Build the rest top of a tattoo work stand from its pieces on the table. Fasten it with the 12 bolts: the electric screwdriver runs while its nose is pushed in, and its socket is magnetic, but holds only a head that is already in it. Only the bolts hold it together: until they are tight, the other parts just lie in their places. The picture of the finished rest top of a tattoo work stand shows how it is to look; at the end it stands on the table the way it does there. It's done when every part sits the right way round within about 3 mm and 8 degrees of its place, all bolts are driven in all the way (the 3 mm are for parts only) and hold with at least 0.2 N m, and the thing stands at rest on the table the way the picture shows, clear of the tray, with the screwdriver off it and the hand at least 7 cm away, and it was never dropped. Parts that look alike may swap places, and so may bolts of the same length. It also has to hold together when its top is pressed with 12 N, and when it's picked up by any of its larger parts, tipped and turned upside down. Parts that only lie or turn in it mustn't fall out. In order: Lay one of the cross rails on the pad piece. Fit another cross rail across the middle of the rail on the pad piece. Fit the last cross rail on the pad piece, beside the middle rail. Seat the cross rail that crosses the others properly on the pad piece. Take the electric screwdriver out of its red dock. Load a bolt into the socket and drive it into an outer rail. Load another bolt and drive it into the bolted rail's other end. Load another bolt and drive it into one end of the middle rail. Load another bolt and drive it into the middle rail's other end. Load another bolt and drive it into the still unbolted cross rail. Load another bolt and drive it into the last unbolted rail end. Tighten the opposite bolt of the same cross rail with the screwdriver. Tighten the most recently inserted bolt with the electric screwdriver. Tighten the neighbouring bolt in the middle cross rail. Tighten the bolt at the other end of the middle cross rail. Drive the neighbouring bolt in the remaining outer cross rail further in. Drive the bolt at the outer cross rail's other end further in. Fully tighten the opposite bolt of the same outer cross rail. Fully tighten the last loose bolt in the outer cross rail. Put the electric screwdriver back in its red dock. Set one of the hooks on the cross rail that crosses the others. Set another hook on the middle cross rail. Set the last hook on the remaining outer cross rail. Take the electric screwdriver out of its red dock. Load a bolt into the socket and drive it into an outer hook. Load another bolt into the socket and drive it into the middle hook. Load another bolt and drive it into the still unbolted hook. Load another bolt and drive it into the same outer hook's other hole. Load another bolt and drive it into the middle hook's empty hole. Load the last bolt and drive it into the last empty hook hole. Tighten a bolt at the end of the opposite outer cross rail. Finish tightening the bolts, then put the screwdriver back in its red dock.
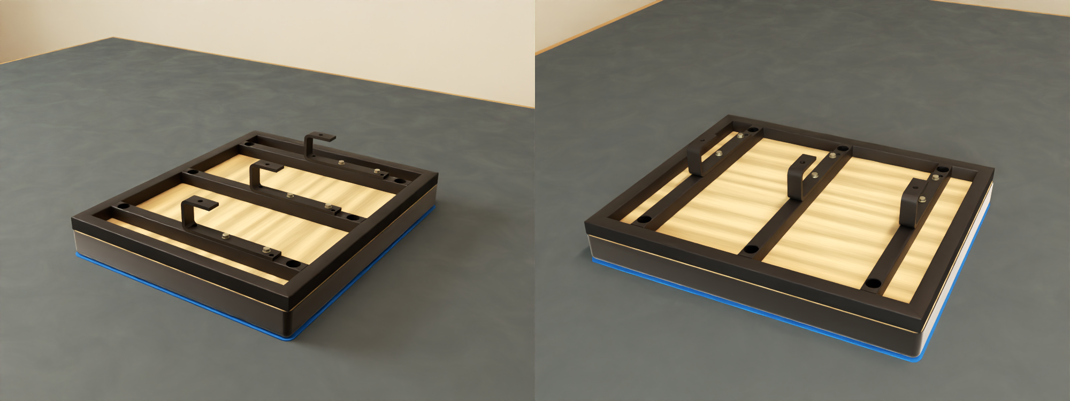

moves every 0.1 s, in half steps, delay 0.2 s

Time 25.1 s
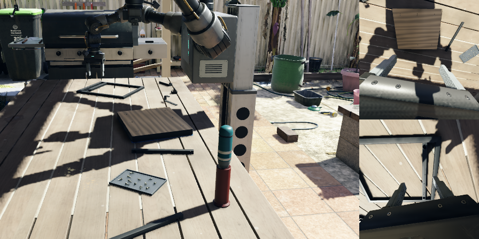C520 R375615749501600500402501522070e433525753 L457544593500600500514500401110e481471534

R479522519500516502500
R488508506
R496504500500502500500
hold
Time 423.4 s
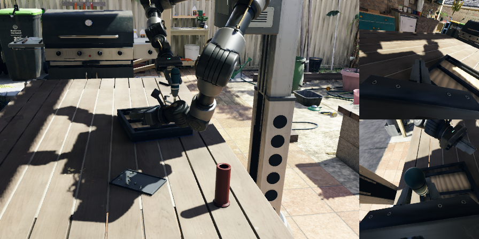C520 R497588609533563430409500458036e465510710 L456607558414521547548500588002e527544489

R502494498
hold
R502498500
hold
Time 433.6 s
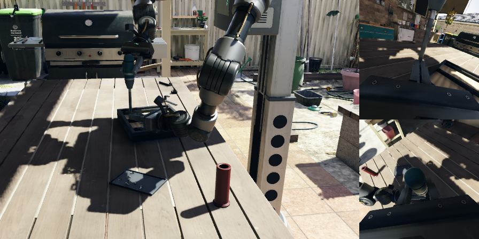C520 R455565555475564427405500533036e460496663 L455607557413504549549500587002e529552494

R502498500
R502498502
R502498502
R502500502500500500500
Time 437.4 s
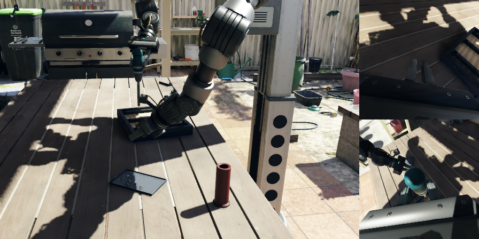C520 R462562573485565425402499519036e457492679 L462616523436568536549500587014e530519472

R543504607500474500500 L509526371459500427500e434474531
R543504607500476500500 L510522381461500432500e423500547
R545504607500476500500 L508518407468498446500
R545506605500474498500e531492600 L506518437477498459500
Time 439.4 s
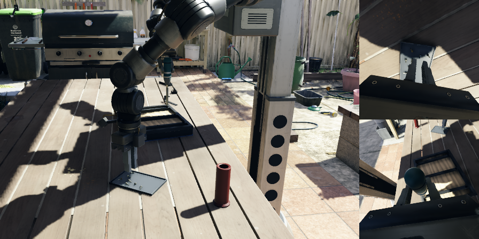C520 R488581634523563426405500470036e476502738 L465625486500600500549500587012e507510482

hold
hold
hold
hold
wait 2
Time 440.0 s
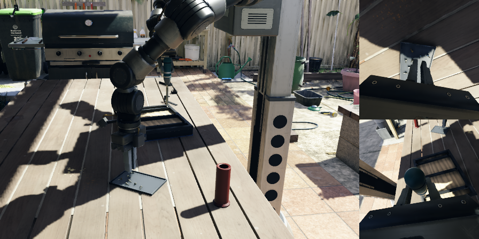C520 R488581634523563426405500470036e476502737 L465625486500600500549500587009e507510482

hold
hold
hold
hold
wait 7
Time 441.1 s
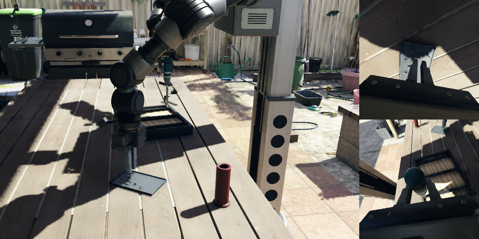C520 R488581634523563426405500470036e476502737 L465625486500600500549500587009e507510482

hold
hold
hold
hold
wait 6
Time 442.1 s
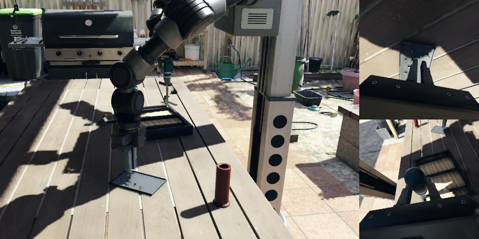C520 R488581634523563426405500470036e476502737 L465625486500600500549500587009e507510482

hold
hold
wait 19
R500502500 L502504500
R500512500 L502510500
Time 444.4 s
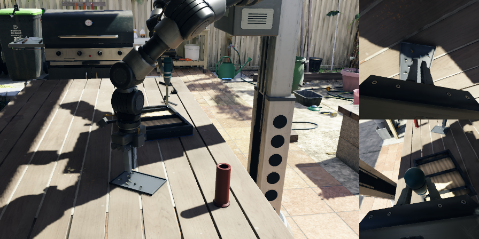C520 R488581634523563426405500470036e476502737 L465625486500600500549500587009e507510482

R500518500 L502520502
R500514500 L502528502
R500510500 L502530502
R500506500 L500524500
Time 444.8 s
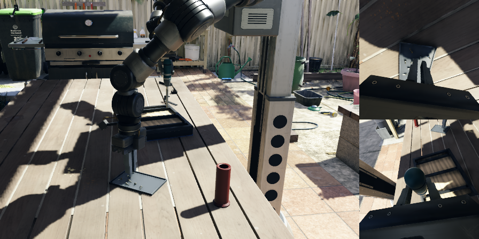C520 R487584634523563426405500470036e476504737 L465629486500600500549500587009e507513483

R502504500 L500518500
L500512500
hold
R500498500
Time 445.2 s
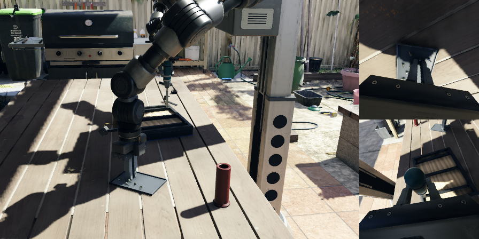C520 R487585634523564426405500470036e476504737 L465633486500600500549500587009e506516485

L502502500500500500497
hold
hold
L500504500500500500497
hold
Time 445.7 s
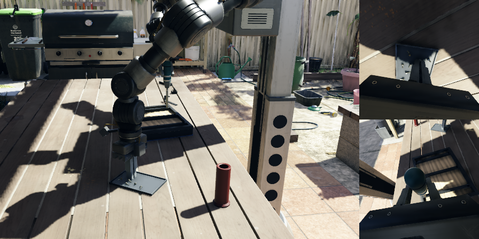C520 R487585634523564426405500470036e476504736 L465633487500600500549500587003e506516485

hold
L500502498500500500508
hold
hold
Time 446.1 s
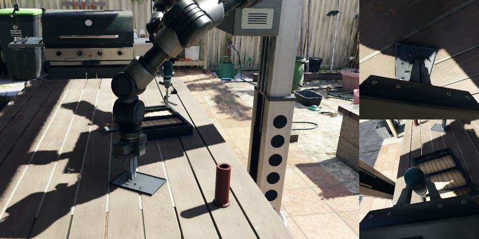C520 R488585634523564426405500470036e476504737 L465633487500600500549500587001e506516485

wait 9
R500500500
R500502500
R500504500
hold
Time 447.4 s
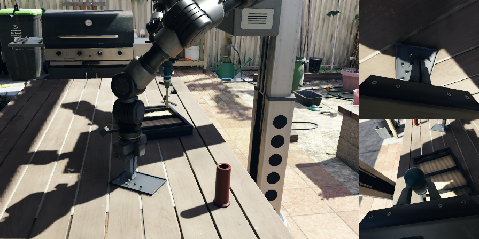C520 R487585634523563426405500470036e476505737 L465633487500600500549500587002e506516485

hold
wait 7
L500500500
R502500500 L500492500
R502502500 L500478502
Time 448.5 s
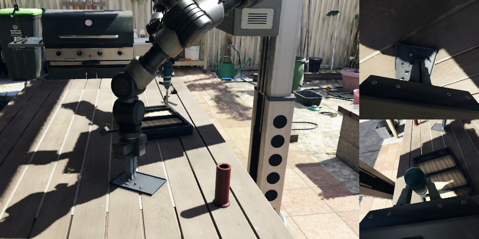C520 R487586634523563426405500470036e476505736 L465633487500600500549500587002e506516485

R502506500 L498462506502500502500
R502510500 L497454520507500510500
R502512500 L493454545511500521500
R502512500 L489460571518500535500
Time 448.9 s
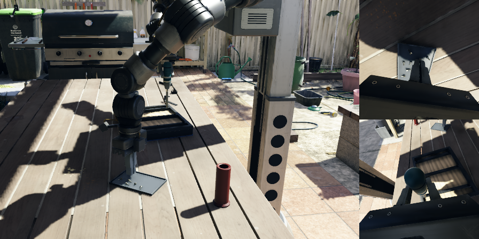C520 R488586634523564426405500470036e476506736 L465627488498600501549500587002e508511481

L485466599527500546500
L482472618532500554500
L481472628536498560500
L479470630536498564500e559546484
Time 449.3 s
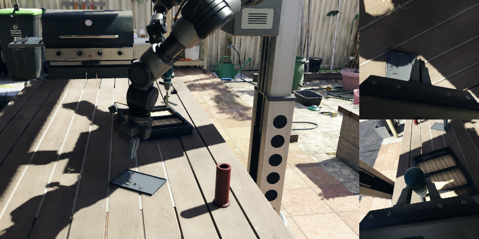C520 R488587634523564426405499470036e476506736 L462620506470594516549501587002e521510472

L481468628536500564500
L481468628536500564500
R500510502 L485468627536500564500
L486468623534498562500
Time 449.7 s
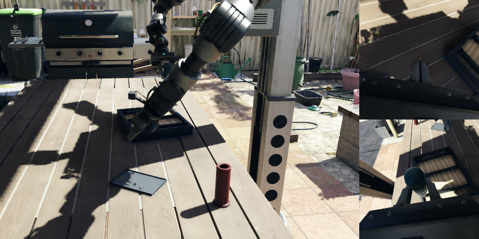C520 R488587633523563426405499469036e476506736 L458614531436568536549500587002e530521471

L490470611530498556500
R500510504 L492474591525498548500
L497482566518500535500e500570554
L499490540511500521500
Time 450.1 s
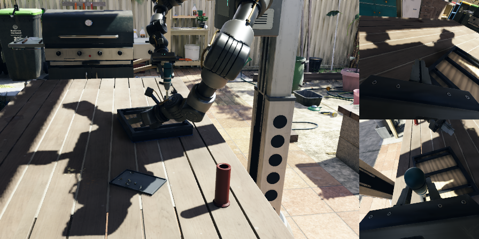C520 R488587634523563426405499470036e477506736 L456608552417532545548500588002e532541482

hold
L500500504502500504500
hold
hold
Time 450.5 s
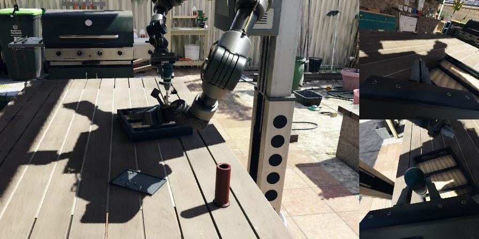C520 R488587634523563426405500470036e477506736 L456606557414522547548500588002e532546486

R500508502
hold
hold
hold
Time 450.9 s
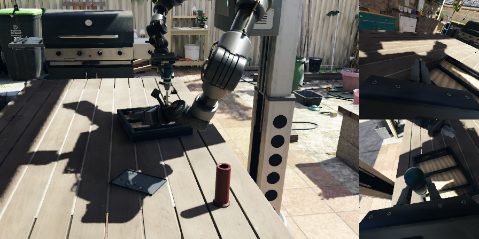C520 R487587634523563426405500470036e476506736 L456606557414521547548500588002e532546486

hold
R502510500
hold
R500506500
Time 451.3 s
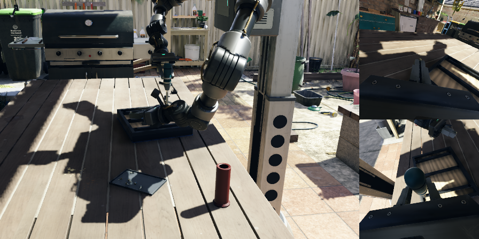C520 R488587634524563426405499468036e476506736 L456606557414521547548500588002e532546486

R500500500
R500496500
R500498500
hold
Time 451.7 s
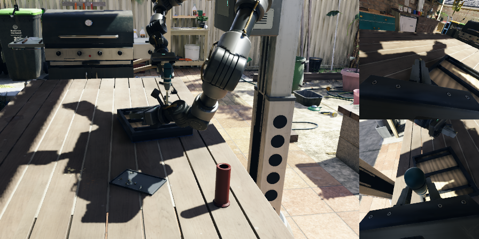C520 R488587634524563426405499469036e476506736 L456606557414521547548500588002e532546487

hold
hold
hold
hold
